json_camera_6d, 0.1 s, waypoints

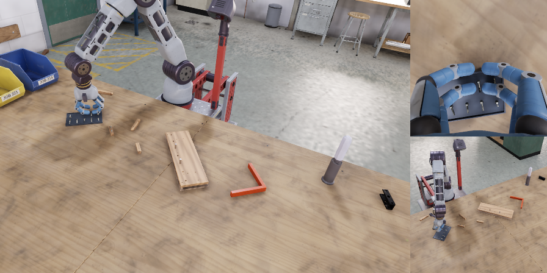R -513 -115 1341, -8 65 75, 98 -7 17, 9, tips 18 -13 130, 18 12 130, -18 13 130, -18 -12 130. Base. Camera 764, 9 -80 -59
{"arm": {"position": [-0.513, -0.115, 1.341], "rotation": [-0.165, -0.752, 0.638, 0.983, -0.075, 0.166], "gripper": 0.009, "thumb": [0.018, -0.013, 0.130], "index": [0.018, 0.012, 0.130], "middle": [-0.018, 0.013, 0.130], "ring": [-0.018, -0.012, 0.130]}, "base": [0.000, 0.000, 0.000]}

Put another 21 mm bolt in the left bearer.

{"arm": {"position": [-0.513, -0.110, 1.343], "rotation": [-0.165, -0.752, 0.638, 0.983, -0.075, 0.166], "gripper": 0.009, "thumb": [0.018, -0.013, 0.130], "index": [0.018, 0.012, 0.130], "middle": [-0.018, 0.013, 0.130], "ring": [-0.018, -0.012, 0.131]}, "base": [0.000, 0.000, 0.000]}
